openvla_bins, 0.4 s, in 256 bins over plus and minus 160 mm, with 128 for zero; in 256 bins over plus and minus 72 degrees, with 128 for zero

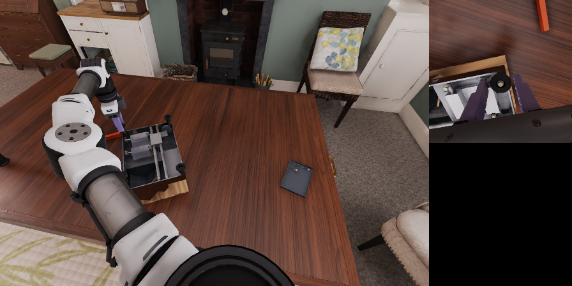R -365 -71 773, 1 70 72, -31 -68 66, 40. Base. Head 11 48. Camera 686, 0 -67 -74

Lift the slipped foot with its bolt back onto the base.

128 127 127 128 128 128 93 128 128 128 128 128
